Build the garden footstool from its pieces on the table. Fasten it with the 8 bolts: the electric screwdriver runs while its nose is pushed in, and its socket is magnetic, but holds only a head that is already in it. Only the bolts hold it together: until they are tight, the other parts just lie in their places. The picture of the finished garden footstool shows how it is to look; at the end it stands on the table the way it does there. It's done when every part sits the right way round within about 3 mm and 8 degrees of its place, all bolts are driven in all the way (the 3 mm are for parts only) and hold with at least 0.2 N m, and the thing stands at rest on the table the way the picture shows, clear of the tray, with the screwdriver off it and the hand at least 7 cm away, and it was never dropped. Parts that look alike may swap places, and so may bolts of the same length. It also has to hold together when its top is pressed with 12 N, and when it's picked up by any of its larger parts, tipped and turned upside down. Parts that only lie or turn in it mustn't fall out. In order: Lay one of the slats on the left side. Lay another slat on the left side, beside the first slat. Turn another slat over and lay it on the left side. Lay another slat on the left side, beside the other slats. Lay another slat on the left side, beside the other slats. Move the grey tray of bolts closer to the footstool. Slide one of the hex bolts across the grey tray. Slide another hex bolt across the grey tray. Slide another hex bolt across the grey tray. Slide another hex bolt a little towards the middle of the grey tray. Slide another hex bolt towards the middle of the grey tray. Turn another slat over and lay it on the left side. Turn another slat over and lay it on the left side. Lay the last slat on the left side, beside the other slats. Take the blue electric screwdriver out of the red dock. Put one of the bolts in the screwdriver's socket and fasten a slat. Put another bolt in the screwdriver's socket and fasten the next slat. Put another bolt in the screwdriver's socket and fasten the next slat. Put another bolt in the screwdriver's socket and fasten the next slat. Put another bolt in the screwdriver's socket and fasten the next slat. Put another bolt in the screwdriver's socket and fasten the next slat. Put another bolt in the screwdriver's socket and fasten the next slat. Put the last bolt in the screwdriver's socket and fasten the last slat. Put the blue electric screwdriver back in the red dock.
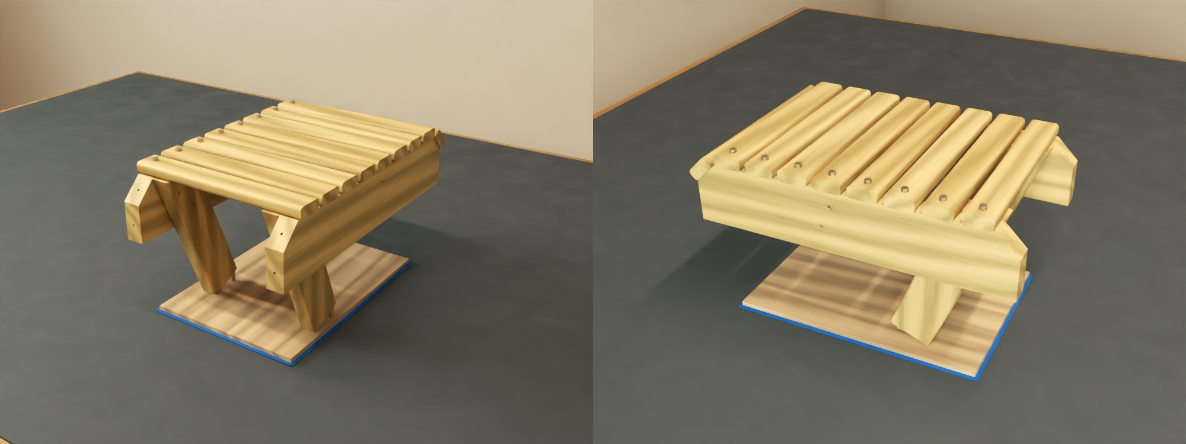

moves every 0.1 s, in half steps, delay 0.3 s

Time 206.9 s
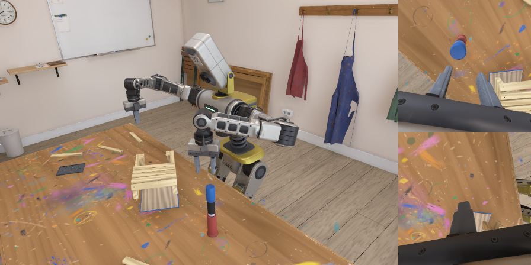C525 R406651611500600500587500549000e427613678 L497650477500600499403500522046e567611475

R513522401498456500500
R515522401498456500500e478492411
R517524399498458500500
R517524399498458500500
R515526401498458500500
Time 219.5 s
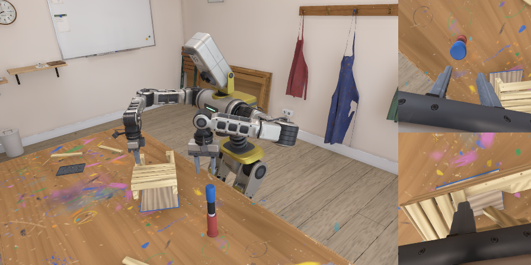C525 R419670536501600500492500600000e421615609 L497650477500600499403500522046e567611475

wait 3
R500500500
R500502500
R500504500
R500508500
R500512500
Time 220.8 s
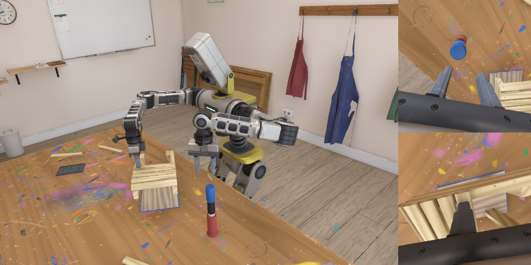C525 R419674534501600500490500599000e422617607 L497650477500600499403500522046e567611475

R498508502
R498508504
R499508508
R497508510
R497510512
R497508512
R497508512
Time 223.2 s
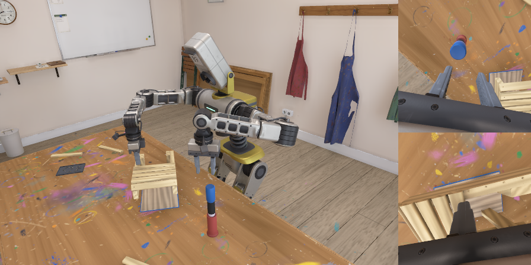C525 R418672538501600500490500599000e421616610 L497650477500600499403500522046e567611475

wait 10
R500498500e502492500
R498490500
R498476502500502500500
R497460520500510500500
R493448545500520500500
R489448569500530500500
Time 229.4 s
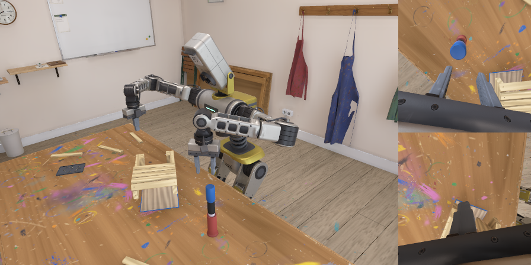C525 R408655594500600501571499571000e422610666 L497650477500600499403500522046e567612475

R515524401498458500500
R517524403500458500500
R519522402500456500500
R517522403498456500500
R515524407498460500500e516510411
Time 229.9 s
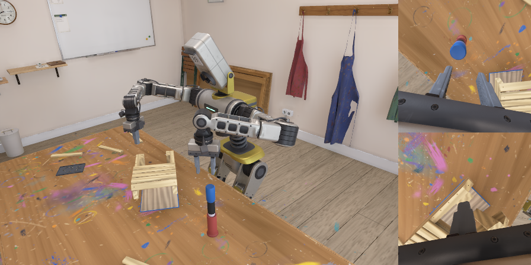C525 R413662567500600500538500592000e416609641 L497650477500600499403500522046e567611475

R514526411498462500500
R511524423498468500500
R510522439498474500500
R505518460498482502500
R502514476498490502500
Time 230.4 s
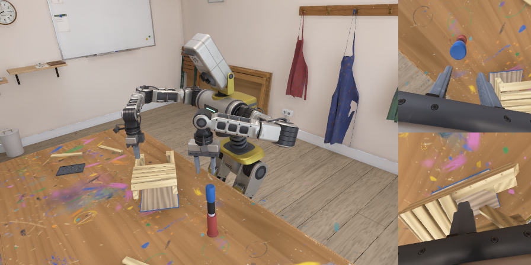C525 R417668542501600500501499600000e419612616 L497650477500600499403500522046e567612475

R501508490
R500504498
R500500500500500500500
hold
hold
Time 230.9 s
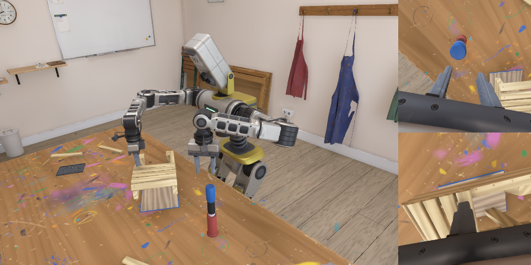C525 R418672534500600500490500599000e423616606 L497650477500600499403500522046e567612475

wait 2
R500504502
R500506502
R500510502
R500512500
R498514500
R498510500
R500506500
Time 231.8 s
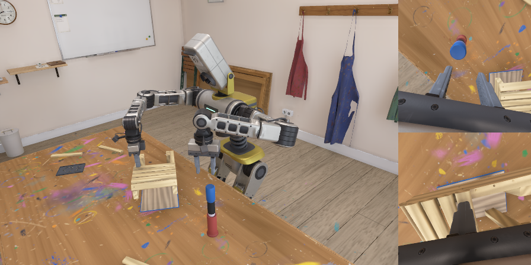C525 R419673534500600500490500599000e422616606 L497650477500600499403500522046e567612475

R500506500
R500508502
R500508504
R498508506
R499508508
R499508510
R497508514
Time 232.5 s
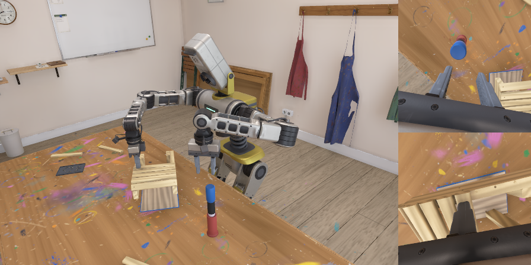C525 R418675534500600499490501599000e422617607 L497650477500600499403500522046e567612475

R497508514
R497508512
R499508512
R499508512
hold
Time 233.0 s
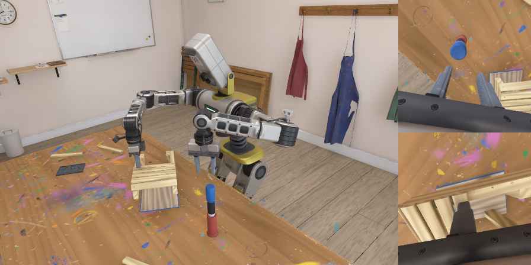C525 R418675536500600499490501599000e421617608 L497650477500600499403500522046e567612475

R499508508
hold
hold
R500502506
R500496506
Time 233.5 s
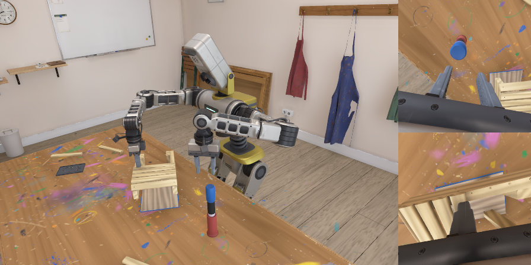C525 R418675537500600498490502599000e421617610 L497650477500600499403500522046e567612475

R500488504
R500482500
R500486500
R500492500
hold
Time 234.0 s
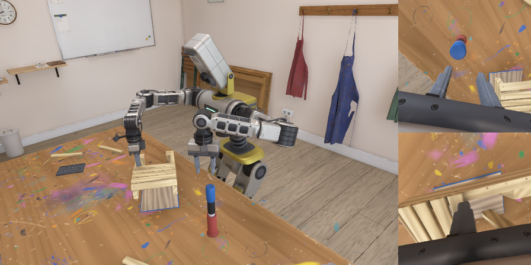C525 R418674538500600500490500599000e421616610 L497650477500600499403500522046e567612475

hold
hold
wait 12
R498492500
R498478502500502500500
R497460518500508500500
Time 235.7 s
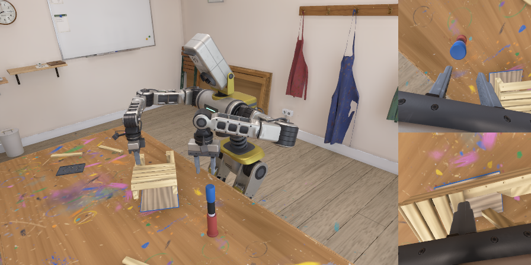C525 R418672538500600500490500599000e421615610 L497650477500600499403500522046e567612475

R493444541500518500500
R487444567500530500500
R482454585500538500500
R483466595502544498500e487476593
R487476599502546498500
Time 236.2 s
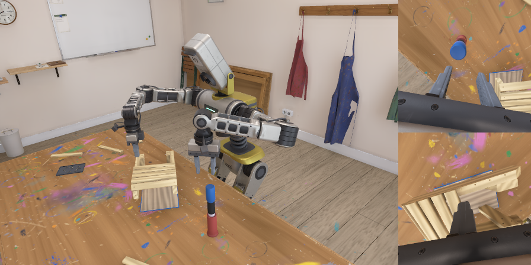C525 R417662543500600500499500600000e420611614 L497650477500600499403500522046e567612475

R487480601502546500500
R485482603502544500500
R485484601500544500500
R485488601500546500500
R485492601502546500500
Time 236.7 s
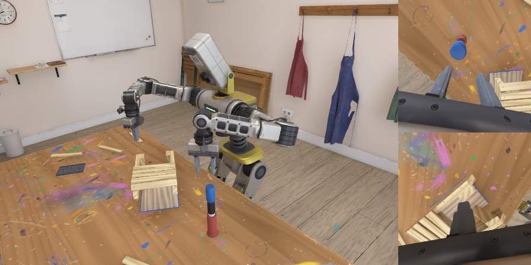C525 R413654569500600500539500592000e417606639 L497650477500600499403500522046e567612475

R483494599502546498500
R485494595502544498500e530510582
R487494593502542500500
R488496583502536500500
R487498567500530500500
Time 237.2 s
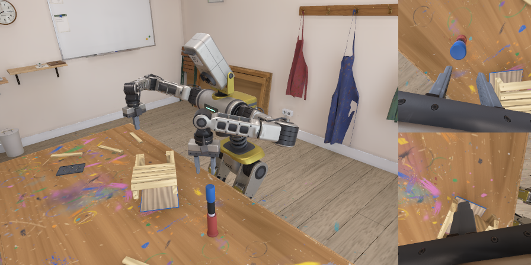C525 R409652596501600500573500568000e421609664 L497650477500600499403500522046e567612475

R489500547500522500500
R492500529502514500500
R495500514
hold
hold
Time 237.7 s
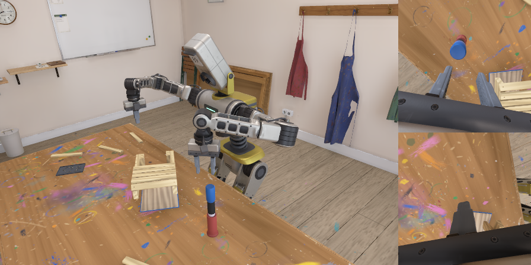C525 R406651614500600500589500545000e428613680 L497650477500600499403500522046e567612475

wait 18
R500500498
R503502488500496500500
R506504473500490500500
R508510449500478500500
R511516427500468500500
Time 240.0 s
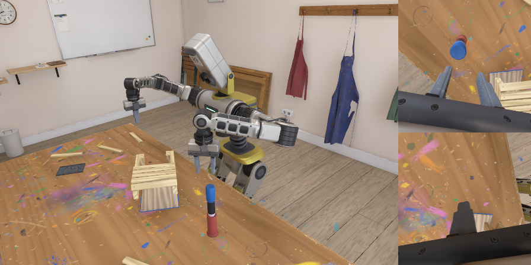C525 R405651615500600500590499544000e429613681 L497650477500600499403500522046e567612475

R512520411500462500500e469480432
R511520405498458500500
R513520403498458500500
R517522401498458500500
R517522401500456500500
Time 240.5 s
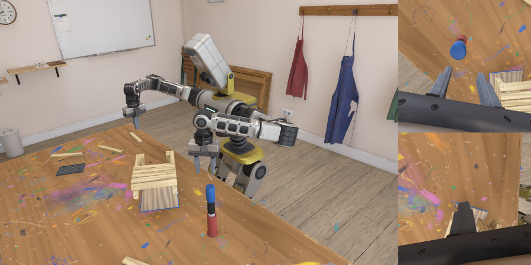C525 R408655597500600501575499566000e423610669 L497650477500600499403500522046e567612475

R517522403500456500500
R517524405498458500500e492500410
R517524403498458500500
R517524403498458500500
R517526403498458500500
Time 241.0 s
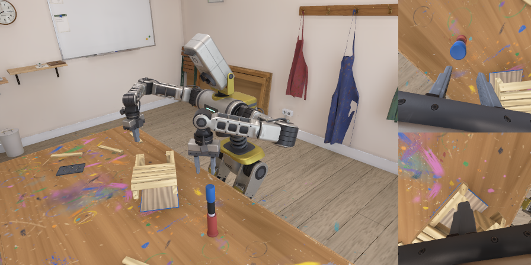C525 R412661571501600501544499590000e417609645 L497650477500600499403500522046e567612475

R513526407498460500500
R514526413498462500500
R513524427498468502500
R508518443498476502500
R505514464500486500500
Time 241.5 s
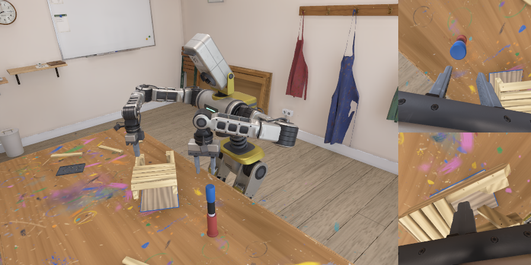C525 R417667546501600500507500600000e418612620 L497650477500600499403500522046e567612475

R503512480500492500500
R501508492
hold
hold
hold
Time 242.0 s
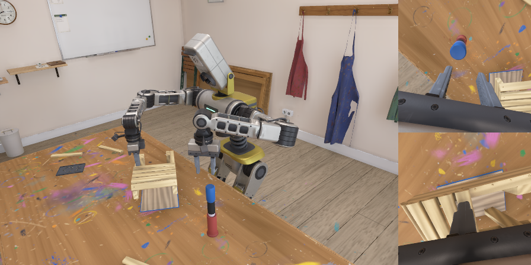C525 R419672534501600500490500599000e423616606 L497650477500600499403500522046e567612475

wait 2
R500502500
R500504500
R500510500
R500512500
R500512500
R498510500
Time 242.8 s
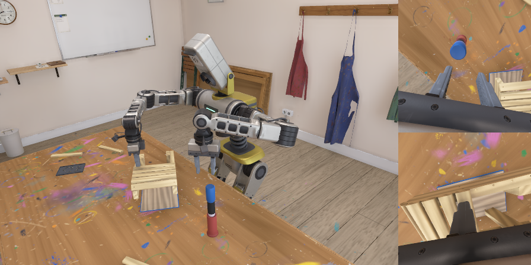C525 R419672534501600500490500600000e423616606 L497650477500600499403500522046e567612475

R498510500
hold
R500508500
R500508502
R500508504
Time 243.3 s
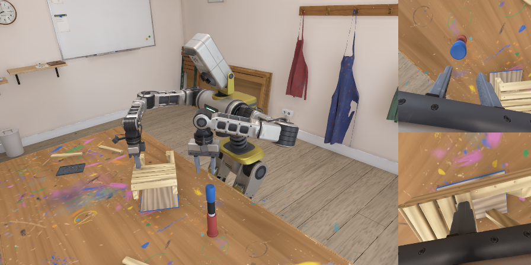C525 R418675534500600500490500599000e422617606 L497650477500600499403500522046e567612475

R498508506
R499508508
R499508512
R499508514
R499508512
R499508510
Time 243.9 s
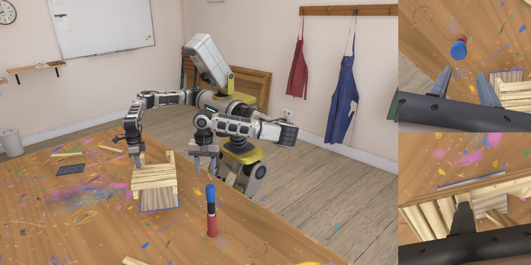C525 R418675534500600499490501599000e422617607 L497650477500600499403500522046e567612475

R499508512
R499508512
hold
R499510508
hold
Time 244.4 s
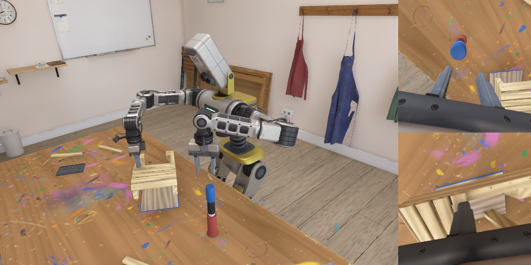C525 R418675537500600499490501599000e421617609 L497650477500600499403500522046e567612475

R498506506
R498502506
R498496506
R498488504
R500484502
R500486500
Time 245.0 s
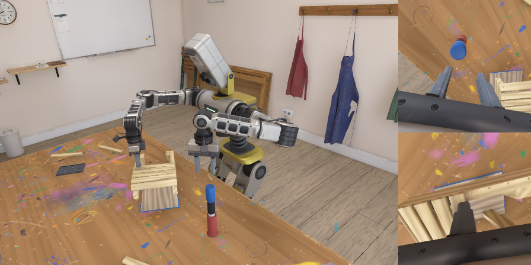C525 R418675537501600500490500600000e421617609 L497650477500600499403500522046e567612475

hold
hold
hold
R500500500
hold
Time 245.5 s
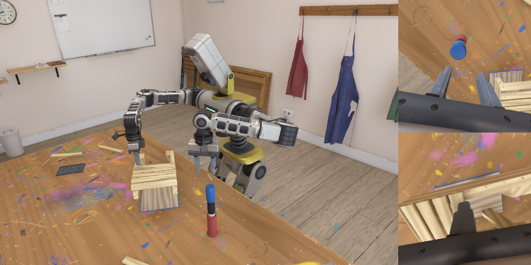C525 R418672538501600500490500600000e421616610 L497650477500600499403500522046e567612475

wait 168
R500490500
R502478500
R504452500498506502500
R508428499498514504500e508456501
R518416501499532508500
R528418500497552512500
R536432499495566514500
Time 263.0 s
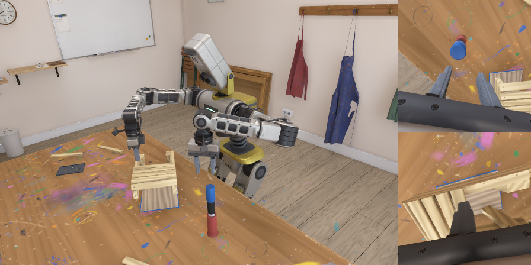C525 R418665538500600499493501600000e421613610 L497650477500600499403500522046e567612475

R538448499491574517500
R540464501487578517500
R540474503483580517500
R540482503481580517500e522458498
R542488501479580516500
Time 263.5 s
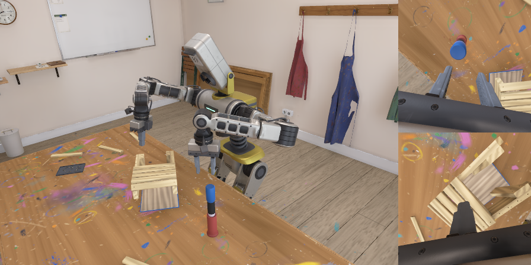C525 R427647538486599498545508589000e425599610 L497650477500600499403500522046e567612475

R544492499475578516500
R542496499473578516500
R542500501469576516500
R542504501467576514500
R542508501463574515500
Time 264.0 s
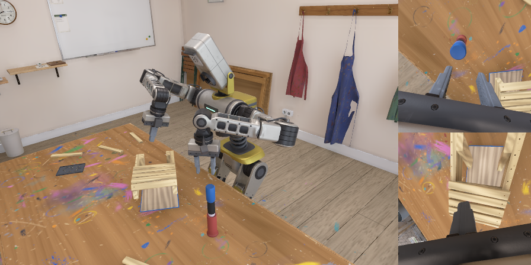C525 R438643538468595495589532534000e431589609 L497650477500600499403500522046e567612475

R542510501461572515500
R542516503459570513500e544474475
R542522501457570513500
R542530501453568513500
R542538503451566514500
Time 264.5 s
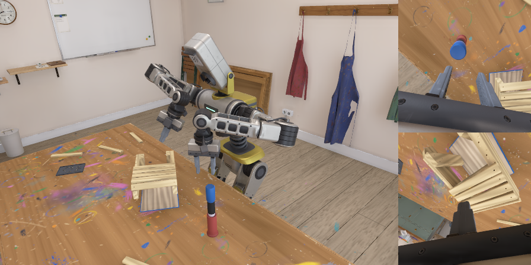C525 R449645538451587493581543460000e440582604 L497650477500600499403500522046e567612475

R542548503451562512500
R540558501451558512500
R534570500457548509500
R526580500466536506500e526546444
R516578501478522504500e498564450
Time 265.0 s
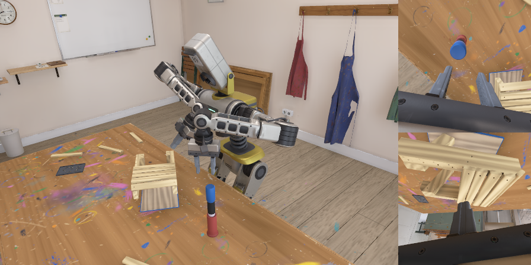C525 R461655539436576491536520409000e453579594 L497650477500600499403500522046e567612475

R508566499490510501500e483566463
R502548500496504500500e482550477
R500532500e487536487
R500516502
hold
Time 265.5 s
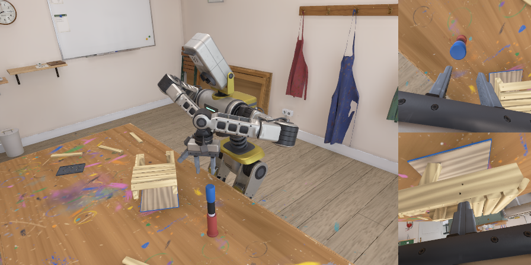C525 R466674539430571491513500401000e458591580 L497650477500600499403500522046e567612475

hold
hold
hold
hold
hold
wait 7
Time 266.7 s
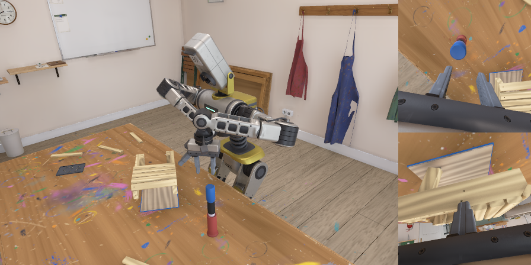C525 R466677539430571491513499401000e457596579 L497650477500600499403500522046e567612475

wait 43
R500502500
R498506500e492512499
R496512498
R492516499e486524497
R492518499e486528495
R494514498502500500500e486526497
R496510498e490522499
R496504498e488518501
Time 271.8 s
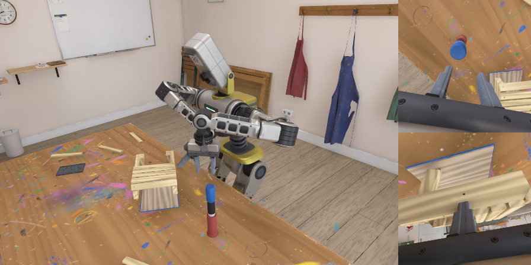C525 R465679539430571491513499401000e455599578 L497650477500600499403500522046e567612475

R494500500
R492500501e490508503
R494500500
R496500498
R496500500
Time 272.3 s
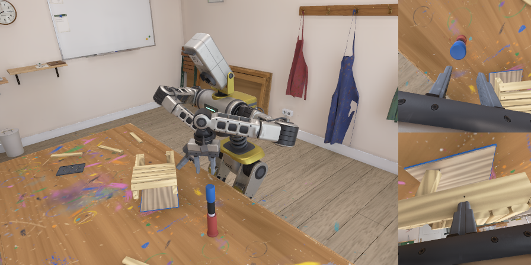C525 R463681539430571491513500401000e451604578 L497650477500600499403500522046e567612475

R498498500
R500496500
R500494500
R500494500
hold
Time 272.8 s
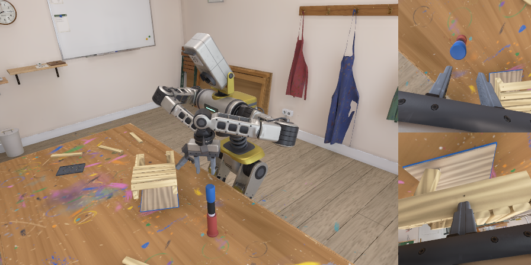C525 R462681538430571491513500401000e450604579 L497650477500600499403500522046e567612475

R502496500
hold
R500498500
hold
hold
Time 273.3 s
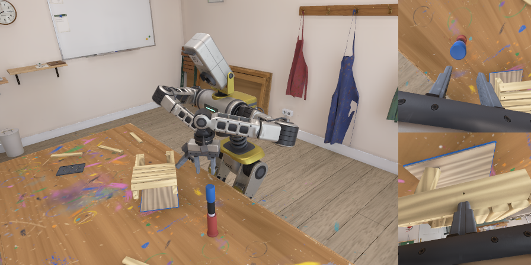C525 R462679538430571491513500401000e450604579 L497650477500600499403500522046e567612475

hold
R500500502
R500500506
R498500506
R498500504
R498500504
hold
R500500502
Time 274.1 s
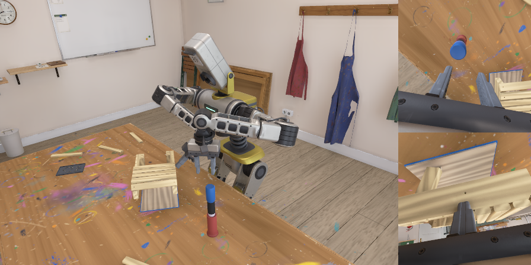C525 R462679539430571491513500401000e450603579 L497650477500600499403500522046e567612475

hold
hold
hold
hold
hold
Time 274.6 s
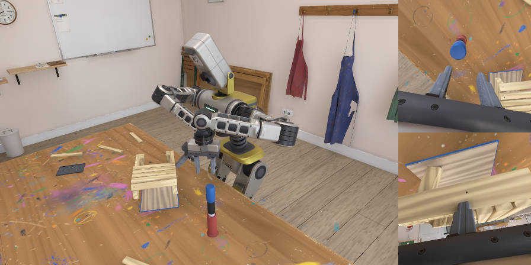C525 R462679540430571491513500401000e449603580 L497650477500600499403500522046e567612475

hold
hold
hold
hold
hold
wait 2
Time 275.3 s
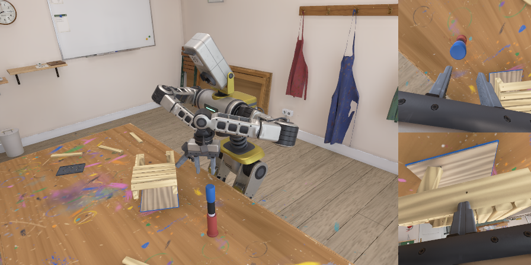C525 R462679540430571491513500401000e449603580 L497650477500600499403500522046e567612475

hold
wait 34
R498498500
hold
R500496500
R500498500
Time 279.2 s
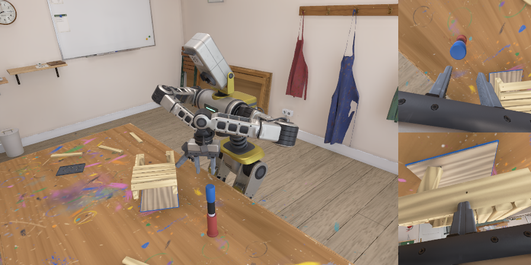C525 R462679540430571491513500401000e449603580 L497650477500600499403500522046e567612475

hold
hold
R500500502
R500500504
R500500506
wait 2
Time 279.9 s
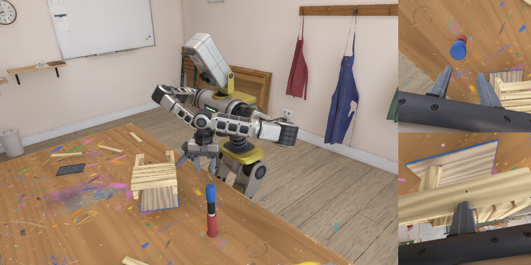C525 R462679540430571491513500401000e449603580 L497650477500600499403500522046e567612475

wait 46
R498500498
hold
hold
R500502500
hold
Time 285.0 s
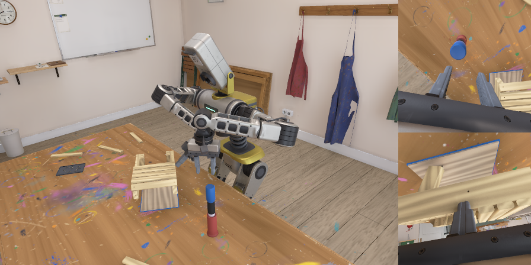C525 R462679541430571491513500401000e449603580 L497650477500600499403500522046e567612475

R502504500
R500504500
R500506500
hold
R502504500
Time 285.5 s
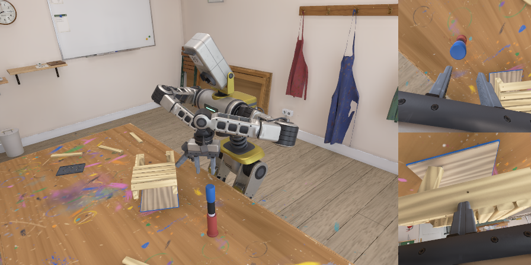C525 R462680541430571491513500401000e449603580 L497650477500600499403500522046e567612475

hold
R500502500
hold
R502500502
R506498502
